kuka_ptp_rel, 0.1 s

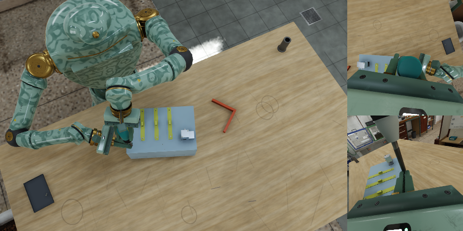R joints 71 48 -56 125 -137 44 10, 551 -48 229, 55 78 -30, 82 -58 0, 2. L joints 127 7 -71 78 128 -117 82, 560 -41 395, 41 -23 -88, -50 -87 -1, 33. Torso joints 205. Base. Camera 863 8 1384, -29 13 -95, 43 90 0

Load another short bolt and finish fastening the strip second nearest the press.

R: PTP_REL {A1 -2.59, A2 0.00, A3 1.10, A4 0.10, A5 -1.23, A6 -3.22, A7 0.76}
R: GRIP(4.9)
L: GRIP(0.5)
